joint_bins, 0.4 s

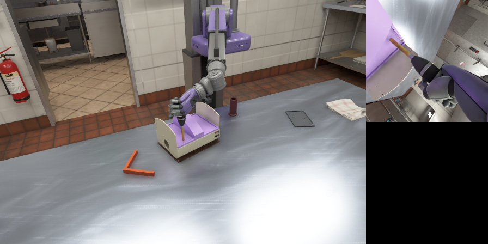R joints 27 82 266 -73 -57 -8, 692 -553 227, -52 -83 -21, 84 -47 -26, 0, tips 36 65 102, 19 31 76, 6 29 74, -8 26 68, -19 29 64. Torso joints 682. Base. Camera 1530 -763 711, -80 26 -53, 35 93 -6

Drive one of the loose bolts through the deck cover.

128 128 124 127 129 129 0 128 128 128 128 128 128 128 128 128 128 128 128 128 128 129 128 128 128 128
